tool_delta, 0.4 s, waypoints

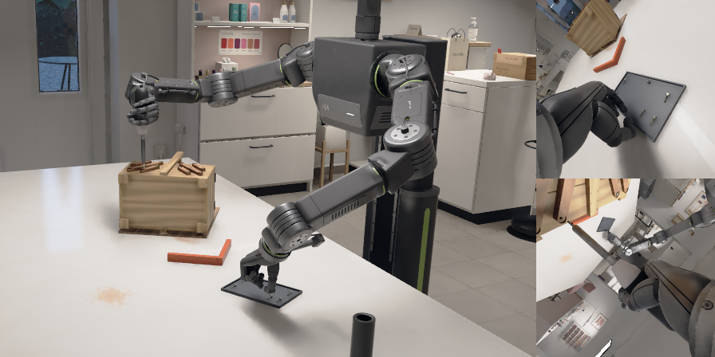R -324 318 1697, -40 15 -90, 91 15 -38, 0, tips 13 40 102, 17 46 104, 5 27 97, -11 39 103, -24 40 91. L 13 597 1326, 0 100 0, 57 0 -82, 3, tips 14 -28 90, 15 -51 92, 5 -37 62, -9 -34 55, -18 -33 50. Base. Camera 622, 1 26 97, 100 -4 0

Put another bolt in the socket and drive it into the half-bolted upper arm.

R501499500500500499500t499517492i500487494m500499499l499498500 L500500500t500500500i500500500m500500500r500500500l500500500 B500500500
